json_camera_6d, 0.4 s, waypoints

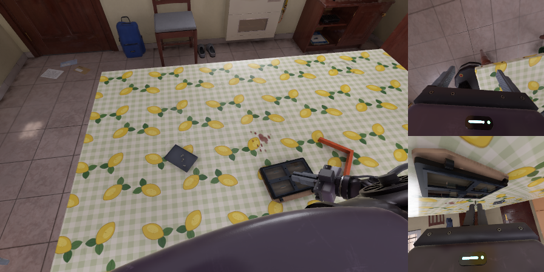R 316 139 670, -67 -6 74, -62 60 -51, 6. L -503 350 446, 0 57 82, 18 -81 56, 98. Base. Head -20 55. Camera 698, 0 -57 -82
{"right": {"position": [0.316, 0.139, 0.670], "rotation": [0.414, 0.801, 0.433, -0.620, 0.596, -0.509], "gripper": 0.006}, "left": {"position": [-0.503, 0.350, 0.446], "rotation": [-0.984, -0.147, 0.103, 0.179, -0.810, 0.559], "gripper": 0.098}, "base": [0.000, 0.000, 0.000], "head": [-0.351, 0.960]}

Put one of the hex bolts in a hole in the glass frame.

{"right": {"position": [0.328, 0.161, 0.681], "rotation": [0.446, 0.739, 0.504, -0.583, 0.668, -0.463], "gripper": 0.005}, "left": {"position": [-0.503, 0.350, 0.446], "rotation": [-0.984, -0.147, 0.103, 0.179, -0.810, 0.559], "gripper": 0.098}, "base": [0.000, 0.000, 0.000], "head": [-0.350, 0.960]}
